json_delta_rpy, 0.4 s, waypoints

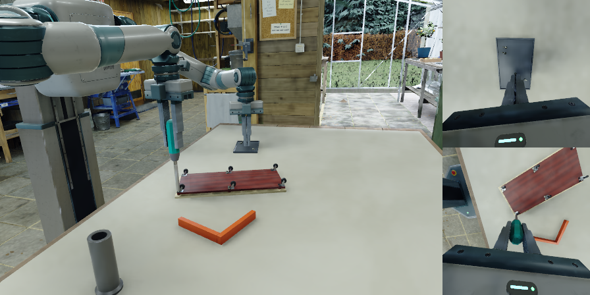R 486 -186 922, 0 0 -100, 96 -28 0, 28. L 568 262 789, 1 -5 -100, 95 33 0, 2. Base. Camera 882 -897 1156, -33 89 -30, 94 33 -5

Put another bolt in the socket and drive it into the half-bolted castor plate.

{"right": {"position": {"x": -0.6, "y": 0.6, "z": -5.3}, "rotation": {"roll": -0.1, "pitch": 0.2, "yaw": -0.2}, "grip": 0.00}, "left": {"position": {"x": 8.1, "y": -70.0, "z": 33.6}, "rotation": {"roll": -17.7, "pitch": 4.2, "yaw": 8.5}, "grip": 0.00}, "base": {"forward": 0.0, "left": -0.6, "turn_left": 0.0}}
